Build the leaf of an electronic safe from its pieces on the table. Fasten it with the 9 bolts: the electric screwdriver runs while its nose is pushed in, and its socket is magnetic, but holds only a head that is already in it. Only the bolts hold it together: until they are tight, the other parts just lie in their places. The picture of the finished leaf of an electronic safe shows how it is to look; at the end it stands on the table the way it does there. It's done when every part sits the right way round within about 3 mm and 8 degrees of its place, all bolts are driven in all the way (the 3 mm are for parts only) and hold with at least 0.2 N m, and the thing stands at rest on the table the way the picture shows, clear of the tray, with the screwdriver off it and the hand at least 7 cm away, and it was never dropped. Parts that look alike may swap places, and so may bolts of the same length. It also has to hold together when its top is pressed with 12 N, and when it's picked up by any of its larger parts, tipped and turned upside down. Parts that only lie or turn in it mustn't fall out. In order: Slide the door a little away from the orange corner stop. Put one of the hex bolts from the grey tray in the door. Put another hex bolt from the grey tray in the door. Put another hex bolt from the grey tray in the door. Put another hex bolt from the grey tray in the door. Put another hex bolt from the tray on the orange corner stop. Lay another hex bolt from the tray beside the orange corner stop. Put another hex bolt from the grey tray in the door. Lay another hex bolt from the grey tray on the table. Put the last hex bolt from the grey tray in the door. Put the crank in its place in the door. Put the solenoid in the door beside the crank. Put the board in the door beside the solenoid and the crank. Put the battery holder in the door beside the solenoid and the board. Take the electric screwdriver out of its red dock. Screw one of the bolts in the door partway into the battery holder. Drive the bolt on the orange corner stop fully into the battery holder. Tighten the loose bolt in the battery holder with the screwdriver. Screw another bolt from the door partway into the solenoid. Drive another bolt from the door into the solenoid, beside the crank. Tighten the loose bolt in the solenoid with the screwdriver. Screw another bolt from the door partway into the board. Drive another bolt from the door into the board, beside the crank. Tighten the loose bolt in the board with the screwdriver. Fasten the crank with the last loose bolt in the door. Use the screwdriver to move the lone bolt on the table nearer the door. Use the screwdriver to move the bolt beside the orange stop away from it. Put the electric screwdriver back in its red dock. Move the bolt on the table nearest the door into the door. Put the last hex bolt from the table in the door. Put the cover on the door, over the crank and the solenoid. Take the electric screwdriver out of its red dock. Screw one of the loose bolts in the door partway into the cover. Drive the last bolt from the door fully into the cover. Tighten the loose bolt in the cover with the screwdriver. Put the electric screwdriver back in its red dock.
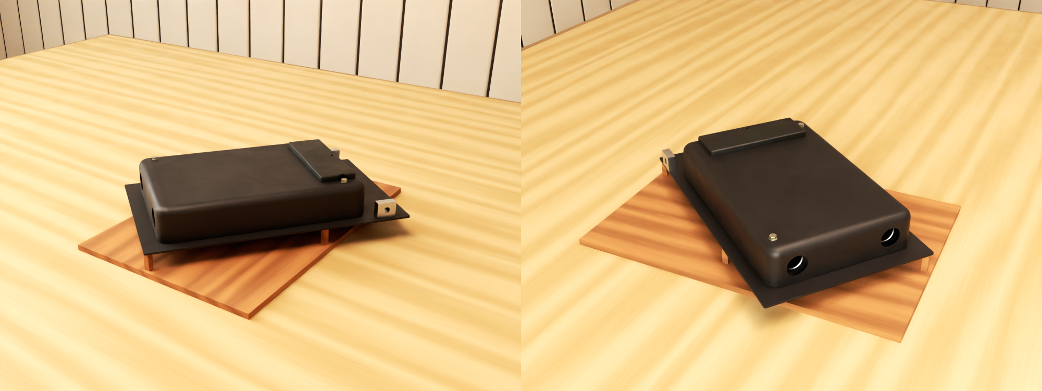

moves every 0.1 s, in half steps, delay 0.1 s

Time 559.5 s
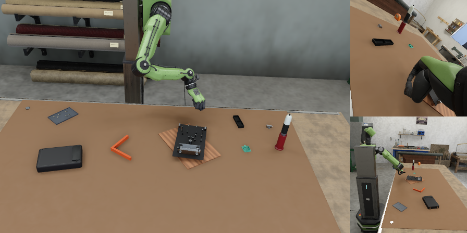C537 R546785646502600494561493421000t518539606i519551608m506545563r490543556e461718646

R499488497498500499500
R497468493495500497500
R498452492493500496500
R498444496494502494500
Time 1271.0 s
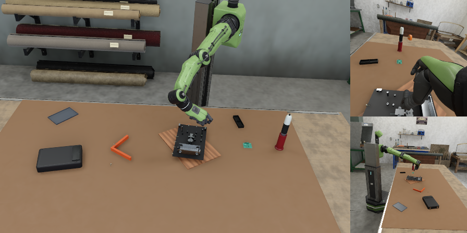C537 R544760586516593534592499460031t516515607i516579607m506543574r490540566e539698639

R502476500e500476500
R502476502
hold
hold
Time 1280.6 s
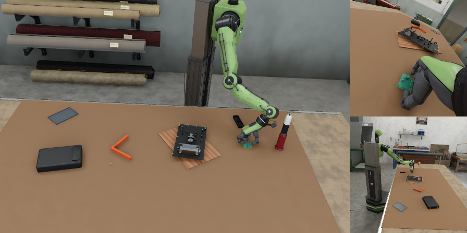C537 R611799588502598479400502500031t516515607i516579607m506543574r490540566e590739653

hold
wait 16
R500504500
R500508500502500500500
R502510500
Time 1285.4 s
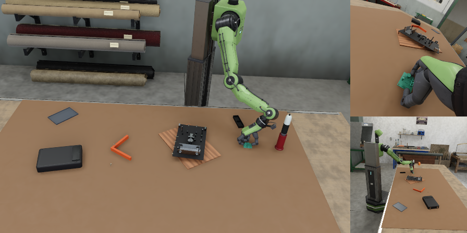C537 R611801588502598480400502500025t517519607i517574607m506544569r490540561e591738653

Rm500500497
Rm500500497r500501497
Rm500500497
Rm500501498r500501498
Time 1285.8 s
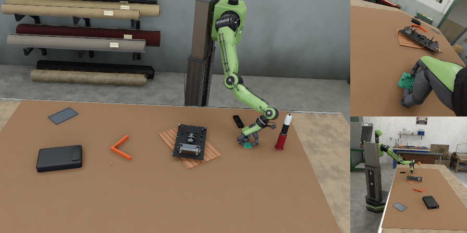C537 R611801588502598480400502500025t517519607i517574607m506544565r490541558e591738653

R500502500m500501498
R500496500m500501499r500501499
R500486500500500502500r500501499
R500474500
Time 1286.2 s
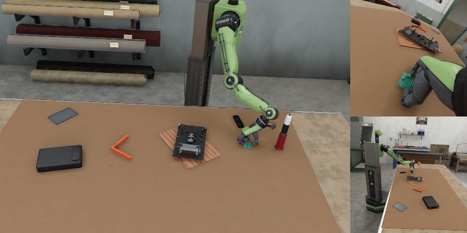C537 R611800588502598481400502500025t516519607i517574607m506545563r490543556e591738653

R502466500498500504500
R500458502500500504500
R498454502499500506500
R498468502t501506498
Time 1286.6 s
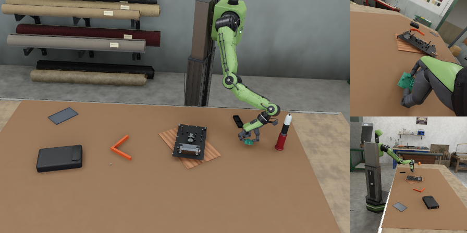C537 R611793588499598480400500500025t516519607i517574607m506545563r490543555e589738653

Ri501494498
hold
R500500500
hold
Rt500506498i501493498
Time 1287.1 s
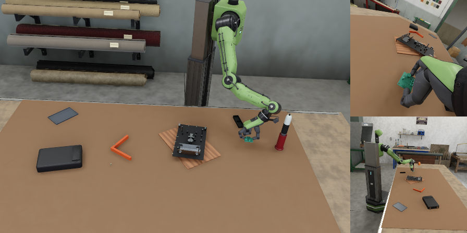C537 R611790588498598480400498500025t517520606i517574607m506545563r490543555e588737652

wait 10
Rt499506498
hold
hold
Rt500506499
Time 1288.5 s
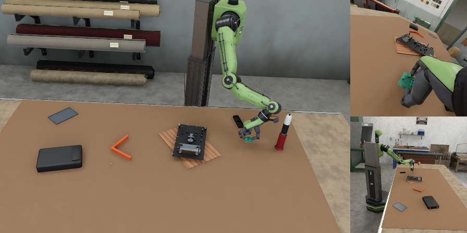C537 R611790588498598480400498500025t516520606i517574607m506545563r490543555e588737652

hold
hold
Rt500504499i501496499r500500501
Rm500500502r500499502
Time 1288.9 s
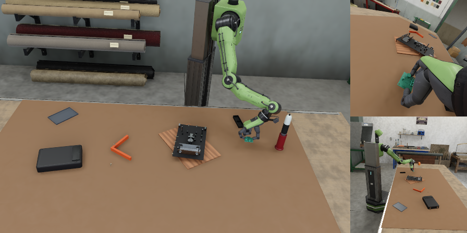C537 R611790588498598480400498500025t516519607i517574607m506545563r490543556e588737652

Ri500496499m500499503r500499503
Rm500499503
hold
Rm500500501
hold
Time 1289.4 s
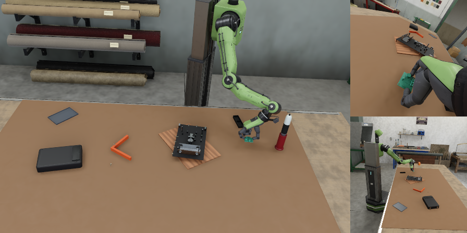C537 R611790588498598480400498500025t516519607i516574607m506544566r490542559e588737652

Rr500499501
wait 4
R500494500
R500480500e500482500
R500462500e500462500
R500448500e500446500
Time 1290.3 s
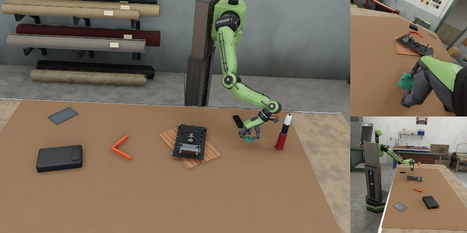C537 R611789588498598480400498500025t516519607i516574607m506544566r490541559e588736652

R500442502e500442500
R500442502e500440502
R500448500e500442502
R500460500e502450502
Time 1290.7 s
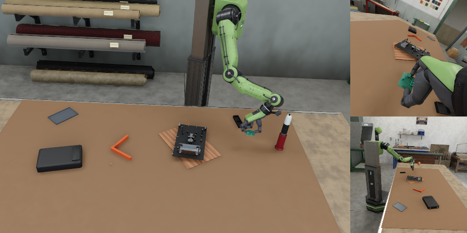C537 R611777588498598480400498500025t516519607i516574607m506544566r490541559e588726651

R500476500
hold
hold
hold
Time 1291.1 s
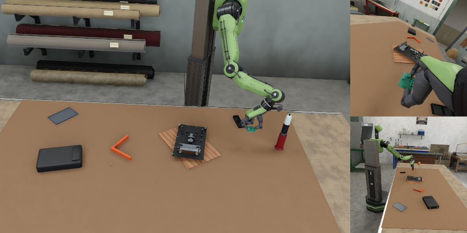C537 R611772588498598480400498500025t516519607i516574608m506544566r490541559e588720652

hold
hold
hold
R500494500
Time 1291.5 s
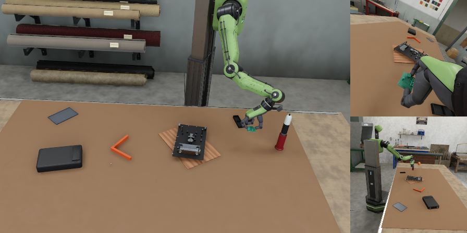C537 R611772588498598480400498500025t516519607i516574608m506544566r490541559e588720652

R500482500e500482500
R500464500e500462500
R500450502e500448502
R500444502e500442502
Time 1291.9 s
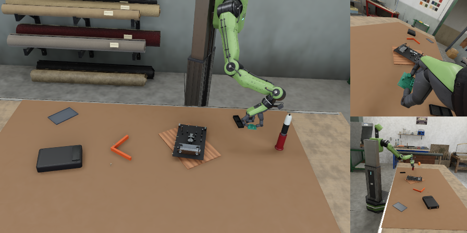C537 R611767588498598480400498500025t516519607i516574608m506544566r490541559e588716651

R500442502e500440502
R500446500e500442502
R500458500e500450502
R498474502e502464502
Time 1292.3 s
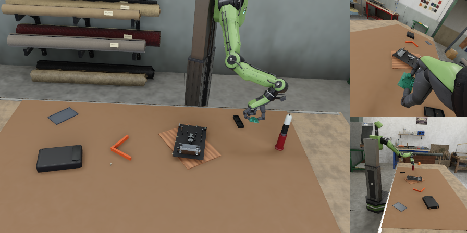C537 R611754588498598480400498500025t516519607i516574608m506544566r490541559e588703651

hold
hold
hold
hold
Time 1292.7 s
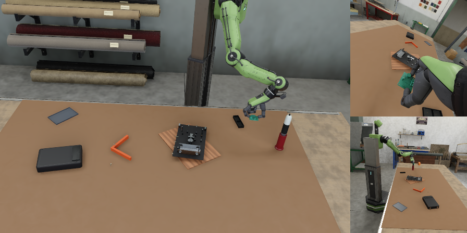C537 R611753589498598480400498500025t516519607i516574608m506544566r490541559e588701652

hold
hold
R494502497498498500500
R475514489494496501500
R452524478491492505500
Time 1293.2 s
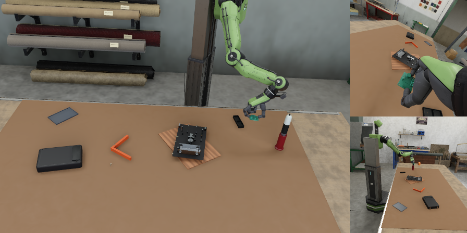C537 R611753588498598479400498500025t516519607i516574608m506544566r490541559e588701652

R431532466487486507500
R420534459485482506500
R414532456483480506500
R412528456483476508500
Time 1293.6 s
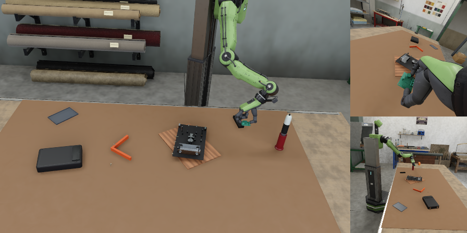C537 R598760582497596471401494491025t516519607i516574608m506544566r490541559e578702652

R412526458483472508500
R412522462485470508500
R414512462487468509500
R420506463489466509500
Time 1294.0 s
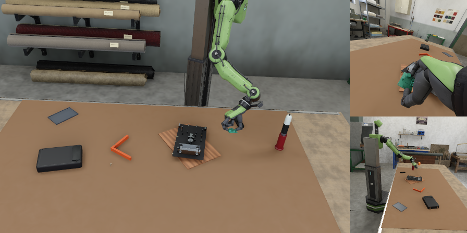C537 R580765572498592460404487474025t516519607i516574608m506544566r490541559e562700653

R427502468491464509500
R434502476493462507500
R444500483497462508500
R453500491501464508500
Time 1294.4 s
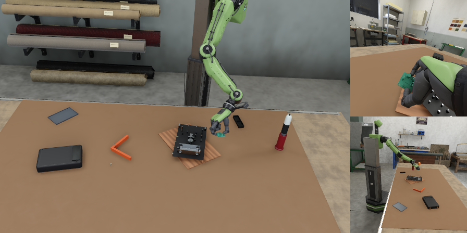C537 R565766565504589455415479451025t516519607i516574608m506544566r490541559e548694653

R458500495503464506500
R464500500505464507500
R467500506507464505500
R470502513509464505500
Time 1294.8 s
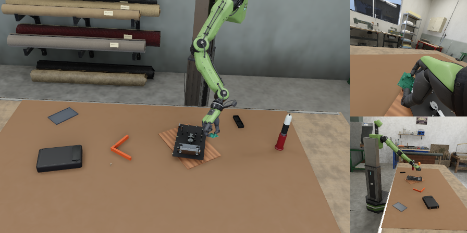C537 R556766564511590458432476431024t516519607i516574608m506544566r490541559e537686652

R474504517513464506500
R478506520515466506500
R479506526517466506500
R478508530520468504500
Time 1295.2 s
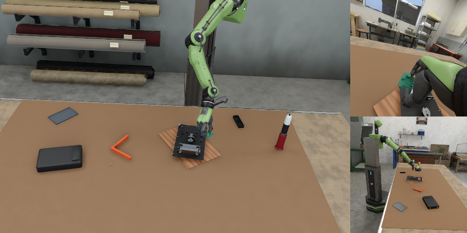C537 R551767567517594470453481414024t516519607i516574608m506544566r490541559e531676651

R480508534522470504500
R481508540522470504500
R481510546524472505500t501504499
R478510550526472505500
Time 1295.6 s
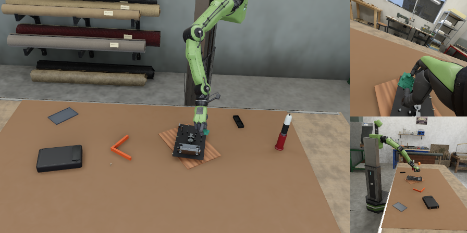C537 R548769575518598488474493404024t516520607i516574608m506544566r490541559e529668649

R474512553526472505500
R472518549520476504500
R480534536506484501500
R490548521494492499500
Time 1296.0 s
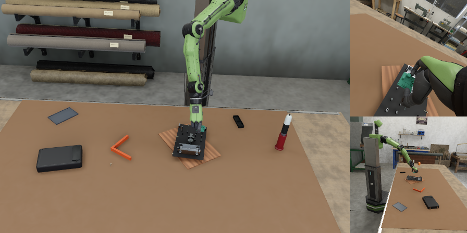C537 R543772586515599507493508401024t517519607i516574608m506544566r490541559e527663648

R502550514490498499500
R507538511
R507520505
hold
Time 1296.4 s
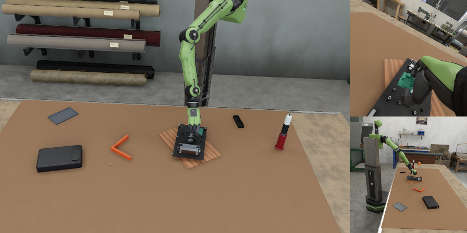C537 R542781589516599504496504400024t517519607i516574608m506544566r490541559e524676656

R500500498500502500500
hold
R500500500
Rr500501499
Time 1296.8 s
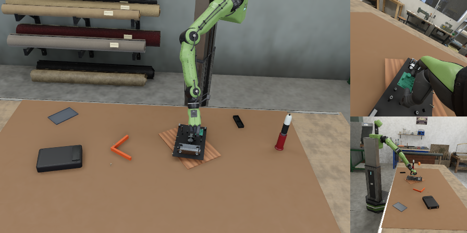C537 R542782589516599503496504400024t517519607i516574608m506544566r490541559e525677657

hold
hold
hold
hold
Rt500504499
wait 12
Rt499503499
hold
hold
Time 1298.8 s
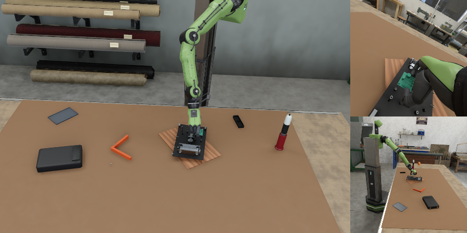C537 R542782589516599503496504400024t516520607i516574608m506544566r490542559e525677657

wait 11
Rt500503499
hold
hold
hold
hold
hold
hold
hold
hold
hold
hold
R500504500
R498512498498500500500
R498520498496502500500
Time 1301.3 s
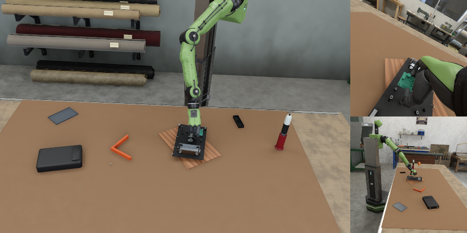C537 R542783589516599503496503400024t516520607i516574608m506544566r490542559e525677657

R498524498496504500500
R500526500496504500500
R502522500
R502518500498500500500t501503499
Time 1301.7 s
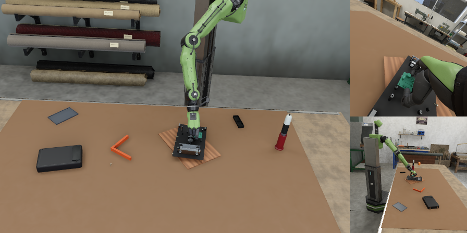C537 R542788589517599500494501400024t516520607i516574608m506544566r490542559e526684660

R502514502
R500512502
R502508500498500500500
R500506500
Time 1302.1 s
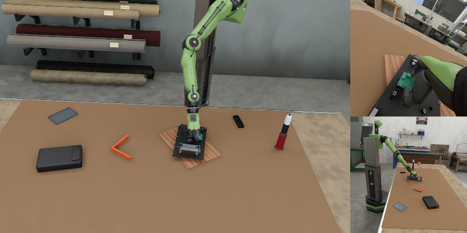C537 R542791589517599499494500400024t517519607i516574608m506544566r490542559e528688662

hold
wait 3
Rt499503499
hold
hold
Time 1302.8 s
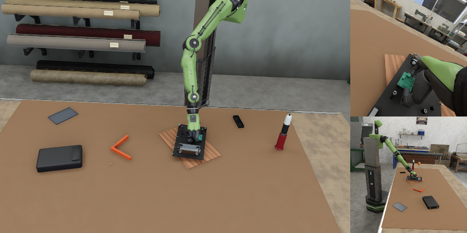C537 R542791589517599498494499400024t517520607i516574608m506544566r490542559e529689662

hold
hold
hold
Rt500503499
hold
R500500500
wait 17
R502502500
R502504500
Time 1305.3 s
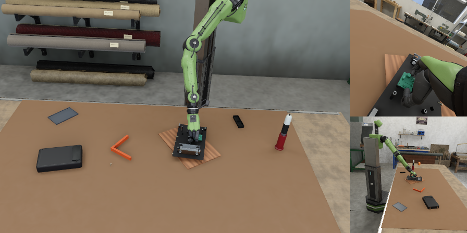C537 R542791589517599498494499400024t516520607i516574608m506544566r490542559e529689662

hold
R500502502
hold
Rr500500501
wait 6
Rt501503499
hold
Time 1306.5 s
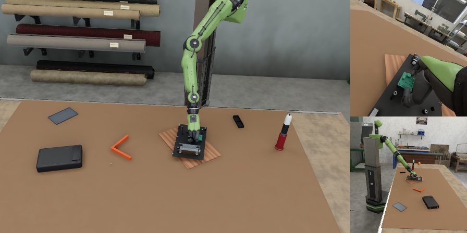C537 R542791589517599498494499400024t516520606i516574607m506544566r490542559e529690662

hold
hold
hold
hold
hold
hold
Rt500503499
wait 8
R500500502500498500500
hold
